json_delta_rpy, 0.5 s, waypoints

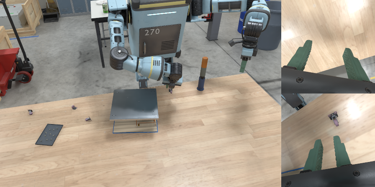R 319 6 97, -50 3 -86, 27 95 -12, 22. L 480 352 281, 0 0 -100, -81 58 0, 60. Base. Camera 1379 -349 927, -77 12 -62, 19 98 -4

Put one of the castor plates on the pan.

{"right": {"position": {"x": -35.4, "y": 26.1, "z": -56.6}, "rotation": {"roll": 7.5, "pitch": 2.6, "yaw": 10.4}}, "left": {"position": {"x": -0.1, "y": -0.1, "z": 0.2}}, "base": {"forward": 0.0, "left": -0.2, "turn_left": 0.0}}
